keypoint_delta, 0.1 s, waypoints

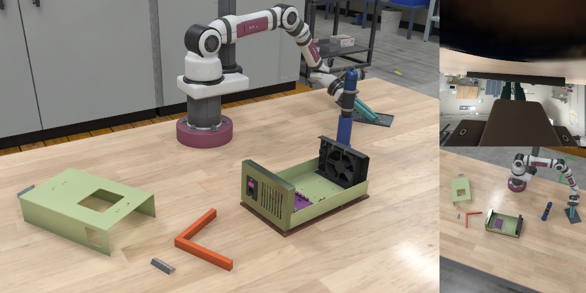R 495 567 1375, 61 40 -68, 75 0 67, 6. Camera 583, 0 44 90, 100 0 0

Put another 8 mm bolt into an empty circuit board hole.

R500498500504500504495500496
